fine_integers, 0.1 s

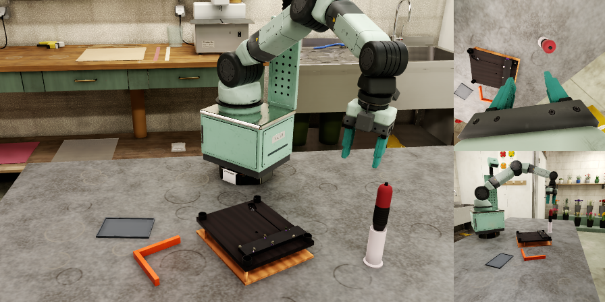R 252 509 303, 0 -8 -100, -9 99 -8, 60. Camera 1141 840 712, -71 -58 -40, -63 78 0
25243,50910,30263,1346,-31324,1244,6002

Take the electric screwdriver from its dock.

22041,54355,28966,5020,-30914,444,6001
